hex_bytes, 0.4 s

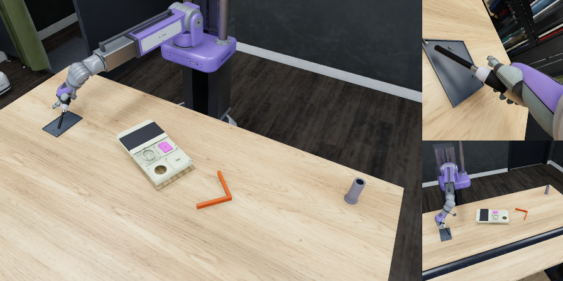R -626 972 1197, 5 97 23, -99 2 14, 0, tips 65 95 79, 21 44 86, 5 36 82, -11 35 78, -27 40 74. Base. Camera 1021, 1 71 71, 100 -1 0

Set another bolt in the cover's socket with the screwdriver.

8028287D17A77C27A1FFF800800800800800800800800800800800800800800800800800800
